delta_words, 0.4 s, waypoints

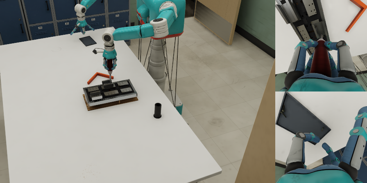R -447 1176 2313, -2 100 5, -43 -5 90, 13, tips 0 -13 111, 96 0 108, 0 13 111, -96 0 109. L -162 1032 1584, -2 100 0, -72 -1 69, 26, tips 0 20 122, 19 0 122, 0 -19 122, -19 0 122. Base. Camera 1233, 0 61 79, 100 -1 0

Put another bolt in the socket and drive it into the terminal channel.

R away 1 tipaway 0 open 1t500500500i500500500m500501500r499500499 L left 2 up 18 away 1 tipaway 0 close 15t501471481i460501466m504538471r535501475 B501500500
